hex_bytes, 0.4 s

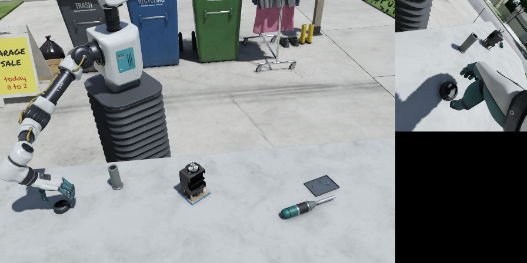R -586 926 912, 0 100 0, 93 0 37, 75, tips 15 2 124, 21 92 125, 4 92 125, -12 93 121, -28 94 107. Base. Camera 1750, -3 58 81, 100 6 0

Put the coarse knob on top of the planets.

8407DB98B7FD80481A34F800800800800800800800800800800800800800800800800800800
